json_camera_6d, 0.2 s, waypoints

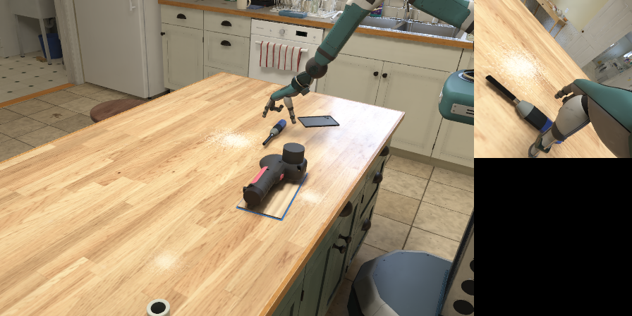R 158 -151 1539, -4 87 48, -91 -23 34, 72, tips 15 -12 123, 16 105 124, 6 44 75. Base. Camera 653, 4 -88 -47
{"arm": {"position": [0.158, -0.151, 1.539], "rotation": [-0.413, 0.426, -0.805, -0.910, -0.230, 0.345], "gripper": 0.072, "thumb": [0.015, -0.012, 0.123], "index": [0.016, 0.105, 0.124], "middle": [0.006, 0.044, 0.075]}, "base": [0.000, 0.000, 0.000]}

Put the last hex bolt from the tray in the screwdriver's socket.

{"arm": {"position": [0.160, -0.155, 1.540], "rotation": [-0.421, 0.424, -0.802, -0.906, -0.234, 0.352], "gripper": 0.072, "thumb": [0.015, -0.013, 0.123], "index": [0.015, 0.106, 0.123], "middle": [0.006, 0.044, 0.074]}, "base": [0.000, 0.000, 0.000]}
